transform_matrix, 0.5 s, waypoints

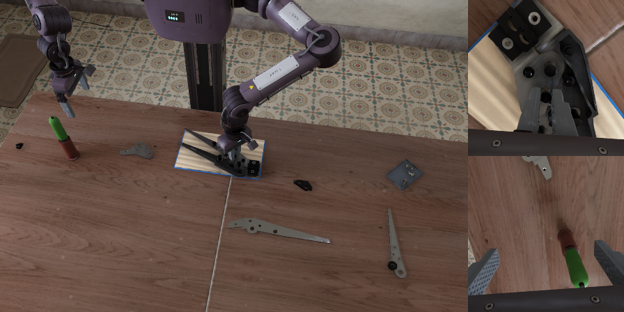R 424 -293 254, -1 1 -100, 100 0 -1, 110. L 411 205 47, 0 0 -100, 70 -71 0, 12. Base. Camera 1206 315 1170, -57 -8 -81, -15 99 1
right matrix: 0.003 1.000 -0.007 0.424 1.000 -0.003 0.005 -0.293 0.005 -0.007 -1.000 0.254; gripper: 0.110
left matrix: 0.711 0.703 0.004 0.411 0.703 -0.711 0.000 0.205 0.003 0.003 -1.000 0.047; gripper: 0.012
base: 0.000 0.000 0.000

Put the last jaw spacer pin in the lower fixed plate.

left matrix: 0.711 0.703 0.000 0.412 0.703 -0.711 0.004 0.205 0.003 -0.003 -1.000 0.040; gripper: 0.000
